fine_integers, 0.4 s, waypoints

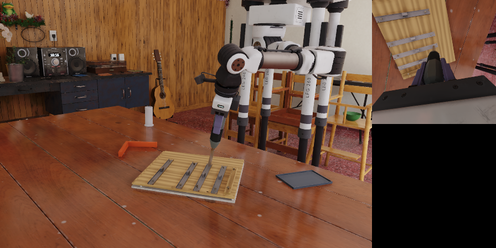R 722 74 183, -23 -30 -93, -88 -34 33, 34. Base. Camera 1497 557 439, -76 -60 -27, -62 78 2
72196,7416,18303,22970,-15246,-368,3361,0,0,0

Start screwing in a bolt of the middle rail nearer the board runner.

70234,4870,19424,24591,-16308,-252,0,4,2,0
